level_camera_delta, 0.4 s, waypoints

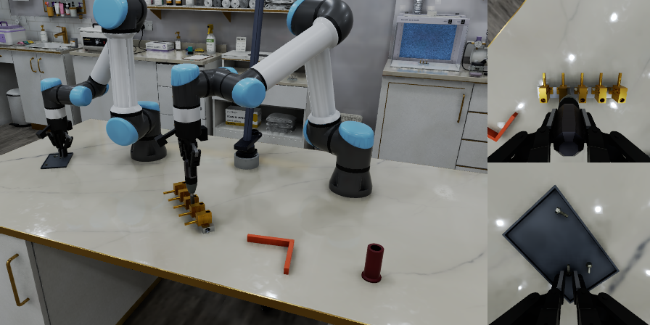R -744 644 1610, 0 100 0, -88 0 48, 12. L -155 501 1131, 1 100 1, -44 0 90, 34. Camera 674, 0 39 92, 100 -1 0

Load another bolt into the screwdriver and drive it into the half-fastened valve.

R500500500500500500511 L500503500500499500466
